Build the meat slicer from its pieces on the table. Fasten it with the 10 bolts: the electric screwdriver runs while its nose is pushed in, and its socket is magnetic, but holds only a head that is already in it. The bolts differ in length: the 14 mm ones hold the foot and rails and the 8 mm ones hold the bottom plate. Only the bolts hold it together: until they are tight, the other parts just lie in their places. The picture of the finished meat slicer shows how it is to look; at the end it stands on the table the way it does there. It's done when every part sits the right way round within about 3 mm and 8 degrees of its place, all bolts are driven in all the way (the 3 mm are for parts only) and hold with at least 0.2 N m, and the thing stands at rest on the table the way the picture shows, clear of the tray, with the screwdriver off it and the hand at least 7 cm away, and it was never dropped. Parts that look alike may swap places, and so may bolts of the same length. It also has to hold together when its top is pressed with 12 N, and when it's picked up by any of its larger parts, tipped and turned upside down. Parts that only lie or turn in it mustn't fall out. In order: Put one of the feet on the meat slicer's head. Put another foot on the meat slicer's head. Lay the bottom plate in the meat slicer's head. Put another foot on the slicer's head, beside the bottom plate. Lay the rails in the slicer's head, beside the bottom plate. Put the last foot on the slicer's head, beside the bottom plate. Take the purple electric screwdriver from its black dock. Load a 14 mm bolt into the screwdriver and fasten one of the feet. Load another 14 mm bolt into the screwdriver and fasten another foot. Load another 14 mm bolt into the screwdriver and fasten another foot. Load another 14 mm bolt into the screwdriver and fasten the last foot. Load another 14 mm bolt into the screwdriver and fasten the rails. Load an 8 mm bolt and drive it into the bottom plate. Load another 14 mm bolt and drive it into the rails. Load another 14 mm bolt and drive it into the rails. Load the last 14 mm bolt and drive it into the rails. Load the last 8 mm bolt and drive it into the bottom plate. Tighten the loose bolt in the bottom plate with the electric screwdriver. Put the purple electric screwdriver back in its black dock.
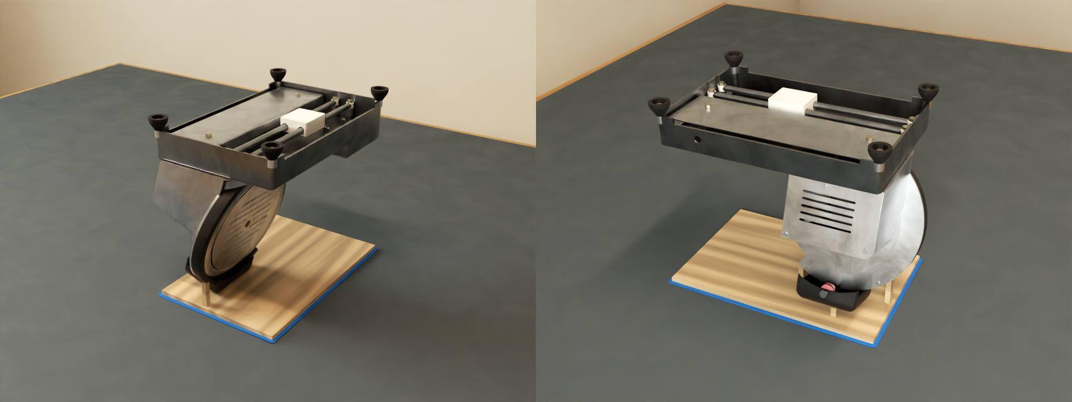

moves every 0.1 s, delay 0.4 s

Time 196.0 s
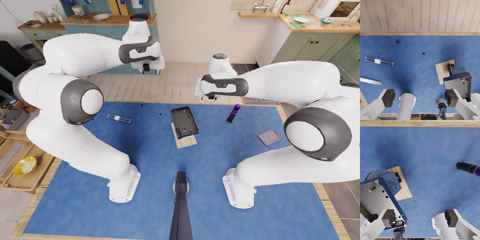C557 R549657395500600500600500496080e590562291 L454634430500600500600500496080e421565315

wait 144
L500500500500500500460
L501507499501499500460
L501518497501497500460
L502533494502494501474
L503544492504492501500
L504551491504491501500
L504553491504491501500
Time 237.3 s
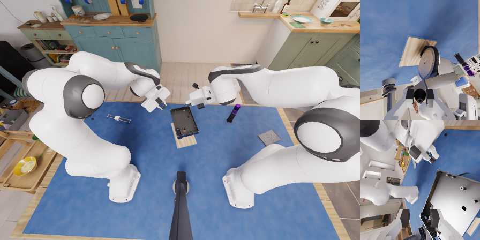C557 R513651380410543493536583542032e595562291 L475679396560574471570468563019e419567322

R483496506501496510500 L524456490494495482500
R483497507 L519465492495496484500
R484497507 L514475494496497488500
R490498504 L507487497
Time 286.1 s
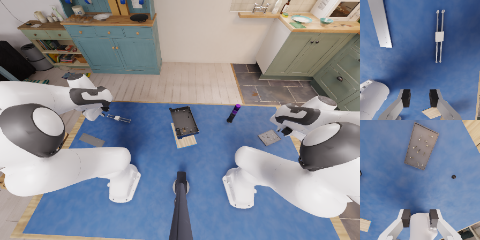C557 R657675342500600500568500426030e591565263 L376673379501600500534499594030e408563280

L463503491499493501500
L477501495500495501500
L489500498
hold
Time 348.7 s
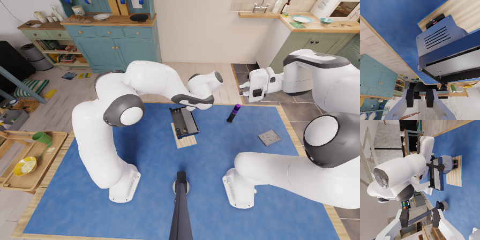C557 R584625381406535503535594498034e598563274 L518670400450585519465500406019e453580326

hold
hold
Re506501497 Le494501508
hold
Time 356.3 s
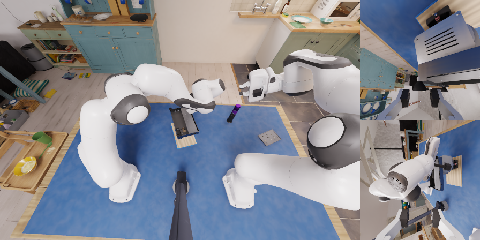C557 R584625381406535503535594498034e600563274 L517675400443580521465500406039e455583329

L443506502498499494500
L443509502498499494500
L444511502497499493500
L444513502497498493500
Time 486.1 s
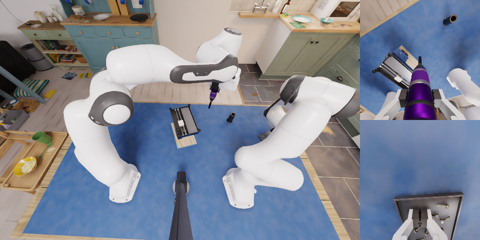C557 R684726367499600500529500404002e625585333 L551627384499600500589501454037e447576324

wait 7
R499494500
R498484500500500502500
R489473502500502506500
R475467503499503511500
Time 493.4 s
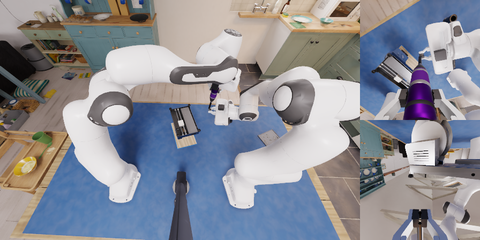C557 R550671384402507521479500402003e596566310 L551628384499600501589501454037e447575324

L500504500
L499504500
L500504500
L500504500
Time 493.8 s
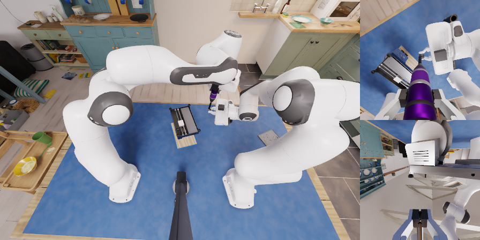C557 R550671384402507521479500402003e596566310 L551629384499600501589501454037e447575324

L500505500
hold
L500503500
L500501500
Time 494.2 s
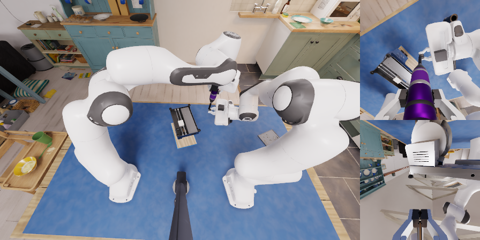C557 R550672384402507521479499402003e596566310 L551630384499600501589501454037e447575324

L500500500
L500500500
L500500500
hold
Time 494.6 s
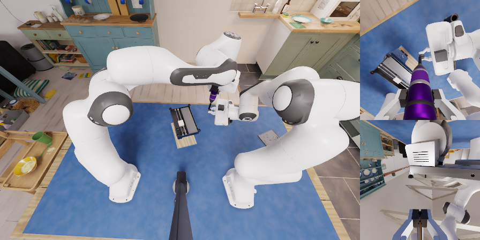C557 R550672384402508521479499402003e596566310 L551630384499600501589501454037e447575324

hold
hold
hold
hold
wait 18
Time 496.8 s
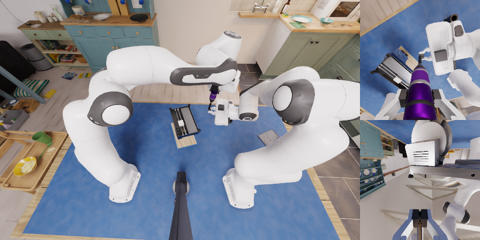C557 R550672384402507521479500402003e596566310 L551630384499600501589501454037e447575324

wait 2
L500499500
L500497500
R500499500 L500496500
L500496500
R500500500500500501500 L500495500
R500500500501500504500 L500495500
R500501500501500505500
R500501500501500505500
R499500500501500504500
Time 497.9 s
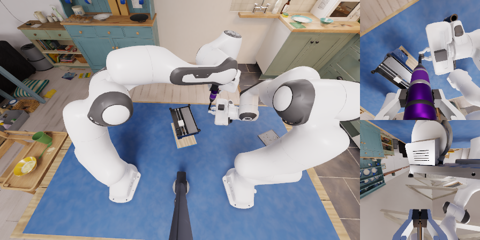C557 R550671384402507521479500402002e596566309 L551629384499600501589501454037e447575324

hold
R500500500500500501500 L500498500
hold
hold
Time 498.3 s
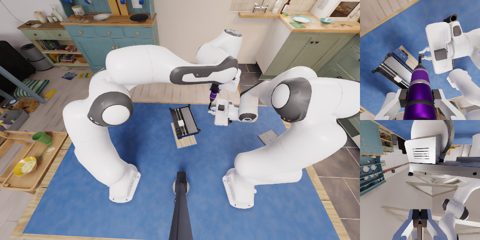C557 R550671384402501521479500402002e597567313 L551628384499600501589501454037e447575324

hold
hold
hold
hold
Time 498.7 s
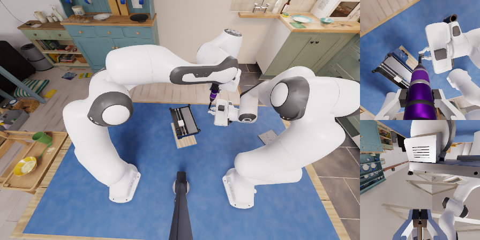C557 R550671384402499521479500402002e597567314 L551628384499600501589501454037e447575324

hold
hold
hold
hold
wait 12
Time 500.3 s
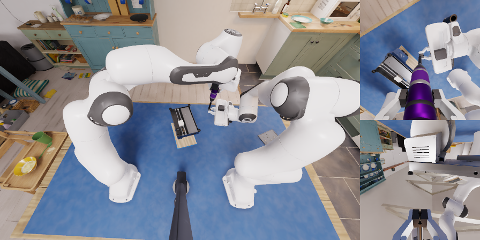C557 R550671384402499521479500402002e597567314 L551628384499600501589501454037e447575324

hold
L500501500
L500502500
L500503500
L500502500
L499502500
L500501500
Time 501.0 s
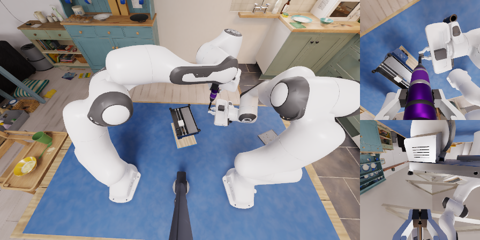C557 R550671384402499521479500402002e597567314 L551628384499600501589501454037e447575324

L500501500
L500502500
R500499500 L500503500
L500504500
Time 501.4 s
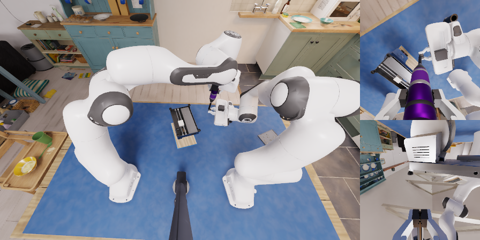C557 R550671384402499521479499402002e597567314 L551629384499600501589501454037e447575324

L500505500
L500506500
hold
L500503500
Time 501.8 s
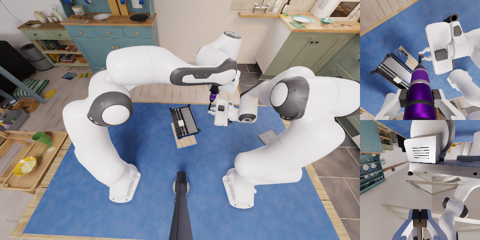C557 R550672384402499521479499402003e597567314 L551630384499600501589501454037e447575324

L500500500
L499499500
R500499500 L499499500
R500499500
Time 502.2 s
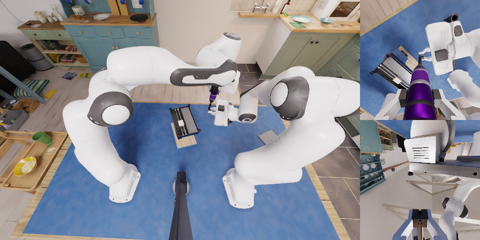C557 R550672384402499521479499402003e597567314 L551631384499600501589501454037e447575324

L500500500
hold
hold
hold
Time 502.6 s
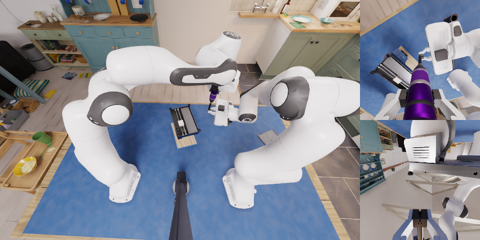C557 R550671384402499521479500402003e597567314 L551630384500600501589501454037e447575323

Le503500496
hold
hold
hold
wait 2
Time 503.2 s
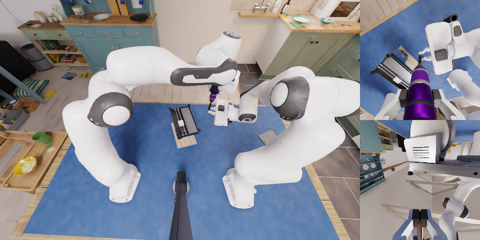C557 R550671384402499521479500402002e597567314 L551630384500600501589501454037e447575323

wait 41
R500500500500500500519
hold
hold
hold
hold
hold
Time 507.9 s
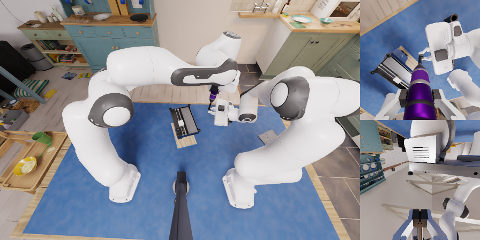C557 R550671384402499521479500402004e597567314 L551630384499600501589501454037e448575322

R506500499 L498493501
R515500497 L494483503
R526502495498502496500 L482478509
R535505493494504491500 L465482517
R541508492492505487478 L452491524
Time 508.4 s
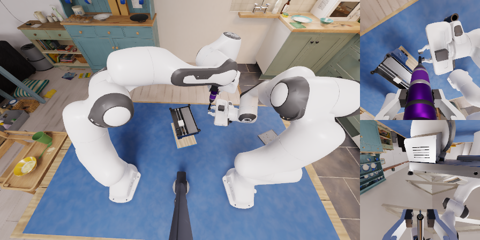C557 R550671384402499521479500402021e597567314 L551630384499600501589501454037e448575323

R545512491491506485500 L448498525
R546514491490506484500 L451506523
R546515491490506484500 L456514521
R546516491490506484500 L468521515
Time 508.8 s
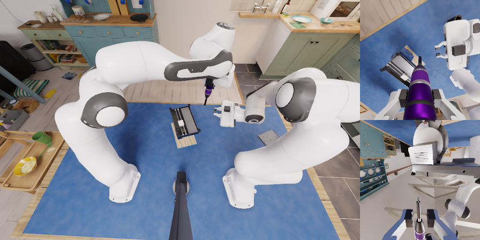C557 R562673381403508524475496403021e599566310 L541623389499600501588501453037e444572321

R546517490490506484500 L483524508
R546517490490506483500 L496518501
R546517491490506483500 L500508500
R546517491490506483500
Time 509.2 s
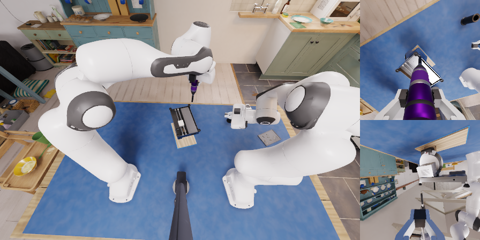C557 R581678378410532530465490407000e600563300 L521628398499600501589501454037e435568316

R546518491490507484500
R547518491490507484500
R547518491490506484500
R546518490490506483500
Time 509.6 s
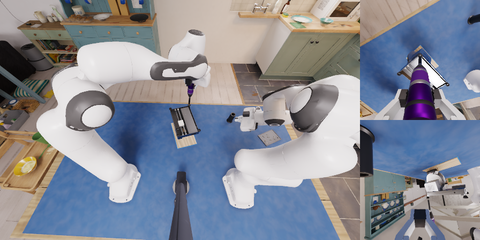C557 R600685374423555531454486412000e601563295 L519634399499600501589501454037e434568316

R546518490490506483500
R546518490490506483500
R546518490490507483500
R546519491490507483500
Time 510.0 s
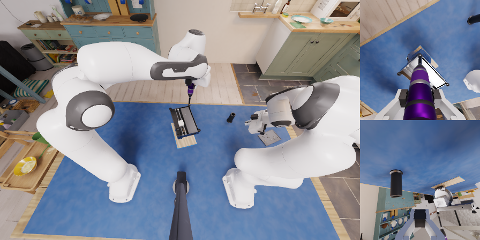C557 R619693370440575528443485419000e602563295 L519634399499600501589501454037e434568316

R546521491490506484500
R544523490490506484514
R543525490490506483512
R540529491490506483500
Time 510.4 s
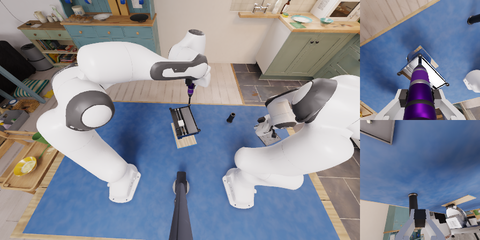C557 R638700365461590521433488427000e605564300 L519634399499600501589501454037e434568316

R535533493490506484500
R524533495492505487500
R513529498495503491500
R504520499498502494500
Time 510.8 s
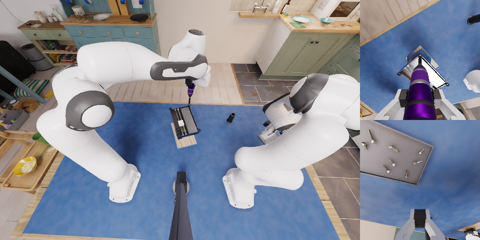C557 R657709361483598510425494434005e611567309 L519634399499600501589501454037e434567316

R500510500499501497500 L500499500
hold
hold
R500500500
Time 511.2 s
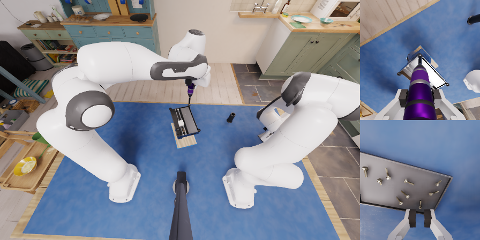C557 R666722359498600501420500440012e616575324 L519634399499600501589501454037e434568316

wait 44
R500502500500499500500 L500500500
R500505499500498500500 L499500501499500499500
R500507498 L498501501
R500506499 L497501501500500499500
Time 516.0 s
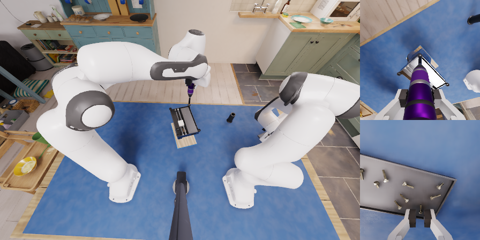C557 R665723359500600501420501440012e617577327 L519634399499600501589501454037e434568316

R500504500 L499501500500500499500
R500502500 L499502500
hold
R499501500
